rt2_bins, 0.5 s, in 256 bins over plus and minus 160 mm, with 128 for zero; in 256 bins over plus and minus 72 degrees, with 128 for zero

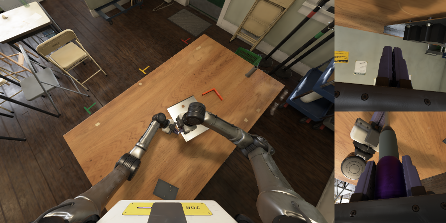R 361 -79 279, -9 23 -97, -94 -33 1, 36. L 369 -68 72, -42 -72 -55, 86 -51 0, 2. Base. Head 0 69. Camera 216 0 883, 36 0 -93, 0 -100 0

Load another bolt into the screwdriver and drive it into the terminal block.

0 127 126 128 128 128 128 255 128 128 128 128 128 128 255 128 128 128 128 128
